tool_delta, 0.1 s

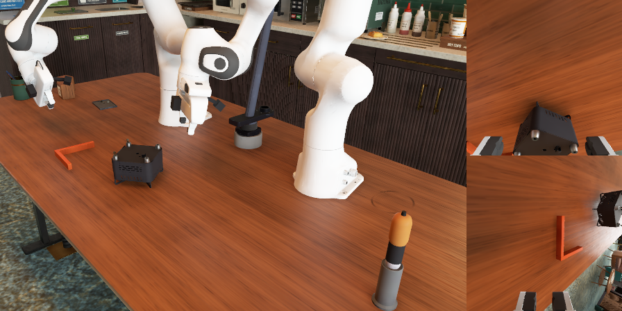R -643 479 1424, 49 75 -45, 45 -66 -60, 15. L -133 454 1167, -16 99 -6, 35 0 -94, 80. Camera 1368, 1 43 90, 100 -1 0

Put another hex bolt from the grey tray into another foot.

R519470481499501518500 L500500500
